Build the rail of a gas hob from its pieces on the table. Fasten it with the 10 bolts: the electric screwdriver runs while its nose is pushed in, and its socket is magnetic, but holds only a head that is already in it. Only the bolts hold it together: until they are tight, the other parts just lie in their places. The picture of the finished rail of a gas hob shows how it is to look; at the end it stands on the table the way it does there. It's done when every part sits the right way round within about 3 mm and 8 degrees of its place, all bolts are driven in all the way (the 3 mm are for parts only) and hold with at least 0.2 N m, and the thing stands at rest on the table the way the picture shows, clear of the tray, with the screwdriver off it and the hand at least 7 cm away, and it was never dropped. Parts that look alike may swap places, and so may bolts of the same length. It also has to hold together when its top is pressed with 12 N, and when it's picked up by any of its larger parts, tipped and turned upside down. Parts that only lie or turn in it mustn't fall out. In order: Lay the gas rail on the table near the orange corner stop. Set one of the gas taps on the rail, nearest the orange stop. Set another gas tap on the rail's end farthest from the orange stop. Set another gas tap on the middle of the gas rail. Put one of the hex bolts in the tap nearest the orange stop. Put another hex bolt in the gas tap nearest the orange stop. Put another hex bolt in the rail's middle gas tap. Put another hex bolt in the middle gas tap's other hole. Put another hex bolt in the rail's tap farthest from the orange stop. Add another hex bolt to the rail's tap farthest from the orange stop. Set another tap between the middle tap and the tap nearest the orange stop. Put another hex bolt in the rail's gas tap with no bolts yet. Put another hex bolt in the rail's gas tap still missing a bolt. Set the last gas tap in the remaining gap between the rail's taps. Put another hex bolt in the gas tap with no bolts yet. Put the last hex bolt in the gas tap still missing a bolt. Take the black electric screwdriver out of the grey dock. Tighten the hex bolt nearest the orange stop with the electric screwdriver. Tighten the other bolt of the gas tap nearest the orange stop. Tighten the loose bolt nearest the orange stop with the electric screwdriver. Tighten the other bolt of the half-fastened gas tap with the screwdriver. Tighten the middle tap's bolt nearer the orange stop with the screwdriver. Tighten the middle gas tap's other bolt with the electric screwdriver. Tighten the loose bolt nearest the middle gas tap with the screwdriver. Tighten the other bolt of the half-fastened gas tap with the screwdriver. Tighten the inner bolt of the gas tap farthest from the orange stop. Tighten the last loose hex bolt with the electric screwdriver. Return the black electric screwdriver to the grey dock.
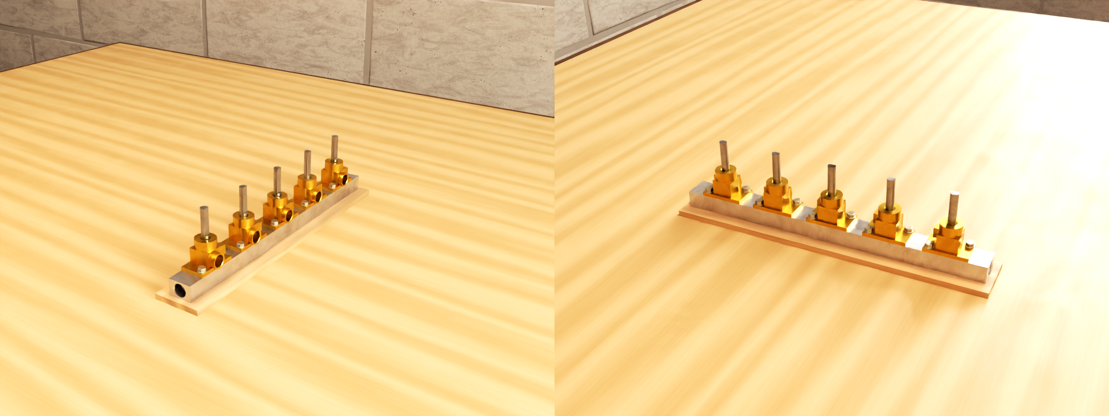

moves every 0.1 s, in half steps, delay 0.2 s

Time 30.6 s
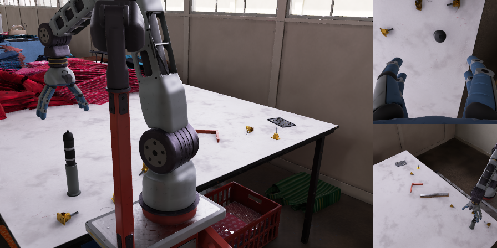C519 R398586525500600500425500434126t518426647i518574647m482574647r482426647e470487475

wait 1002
B500496500
B500491500
B500484500
B500478500
B500472500
B500466500
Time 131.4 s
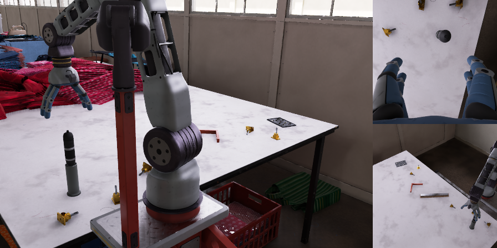C519 R401586528500600500425500434126t518426647i518574647m482574647r482426647e473487478

B500460500
B500455500
B500451501
B500446501
B500442500
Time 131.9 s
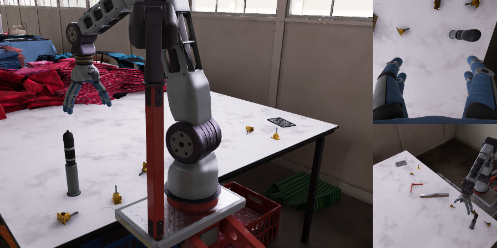C519 R417586541500600500425500434126t518426647i518574647m482574647r482426647e487487490

B499438500
B499435500
B500432500
B500430500
B500428501
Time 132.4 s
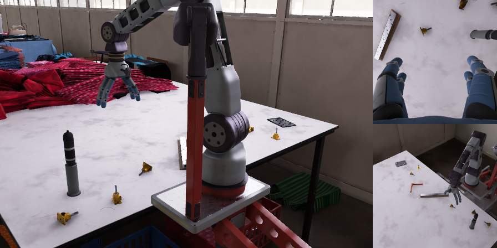C519 R441586563500600500425500434126t518426647i518574647m482574647r482426647e511487511

B500426501
B499426500
B499426500
B500426500
B500426500
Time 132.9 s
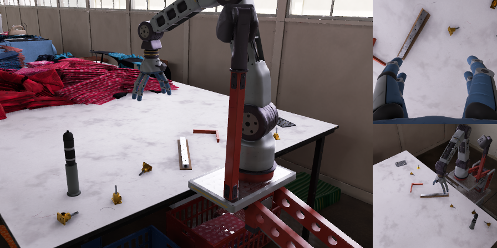C519 R471586588500600500425500434126t518426647i518574647m482574647r482426647e540487536

B500428500
B500431501
B499433501
B499436500
B500439500
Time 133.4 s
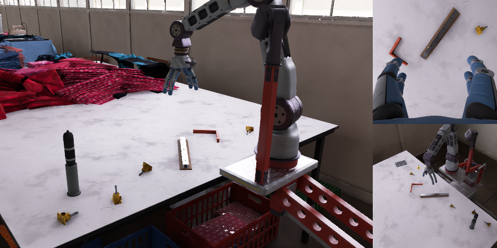C519 R500586613500600500425500434126t518426647i518574647m482574647r482426647e569487562

B500443500
B500447500
B500452500
B499457501
B499462501
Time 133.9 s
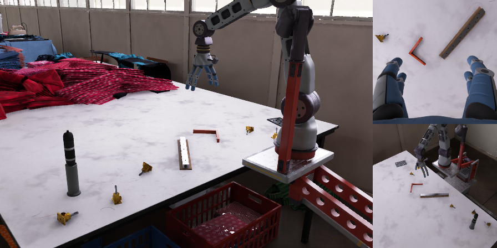C519 R523586634500600500425500434126t518426647i518574647m482574647r482426647e594487583

B500468500
B500474500
B500480500
B500486500
B500492500
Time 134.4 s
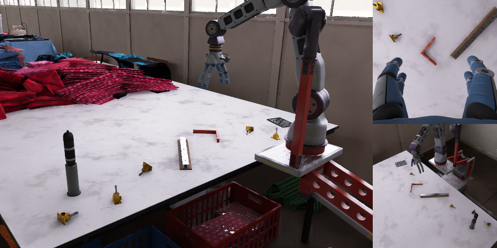C519 R536586645500600500425500434126t518426647i518574647m482574647r482426647e608487595

hold
hold
hold
hold
hold
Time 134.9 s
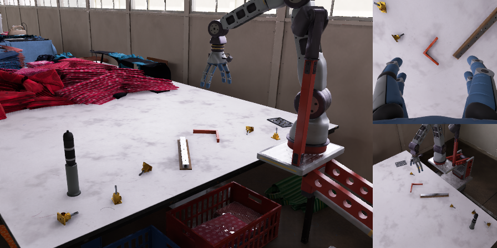C519 R538586647500600500425500434126t518426647i518574647m482574647r482426647e611487598

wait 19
R498504498t500502500i500498500m500498500r500502500
R492514488500502500500t500506500i500494500m500494500r500506500
R483528478500506500500t500509500i500491500m500491500r500509500
R475542469500510500500t500510500i500490500m500490500r500510500
R469552461500512500500t500510500i500490500m500490500r500510500
R465562453500516500500t500507500i500489500m500489500r500511500
R461568449500520500500t500506500i500489500m500489500r500511500
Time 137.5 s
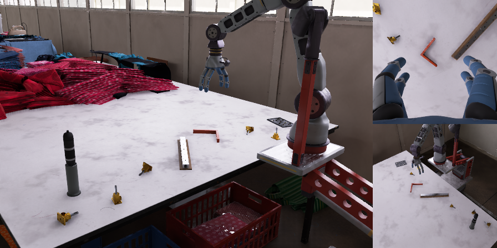C519 R535591643500600500423501437114t518435647i518565647m482565647r482435647e608487598

R457572447500524502500t500505500i500489500m500489500r500511500
R457574445500526502500t500506500i500489500m500489500r500511500
R457574445500526502500t500507500i500489496m500489496r500511496
R457574445498526500500t500508499i500489491m500489491r500511491
R457574443498528500500t500508499i500489487m500489487r500511487
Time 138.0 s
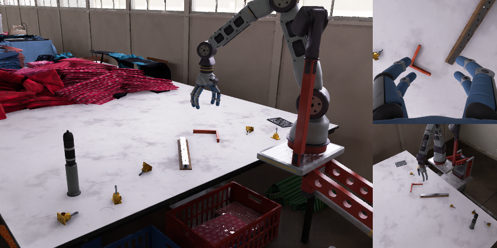C519 R524609629500600501412501453087t518446647i518549647m482549647r482451647e595492599

R457574443500528502500t500509496i500490487m500490487r500510487
R459572443500526502500t500509492i500491491m500491491r500509491
R459572445500524502500t500509489i500496496m500496496r500504496
R459570447500522500500t500509488i500497499m500497499r500503499
R463566451498518500500t500510492
